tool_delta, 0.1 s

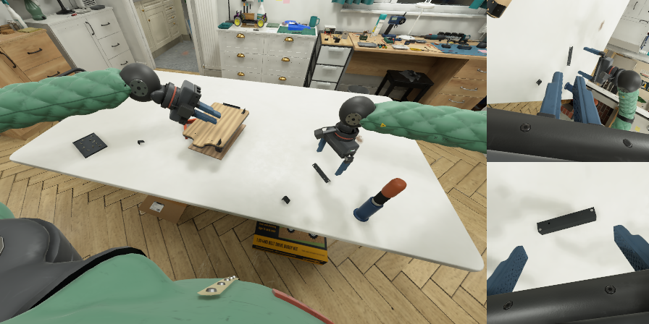R 322 499 434, 0 100 0, -29 0 96, 110. L -89 328 463, 79 59 15, 58 -81 11, 15. Camera 577, 0 76 65, 100 0 0

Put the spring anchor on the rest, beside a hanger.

R495497501500499501501 L500500500
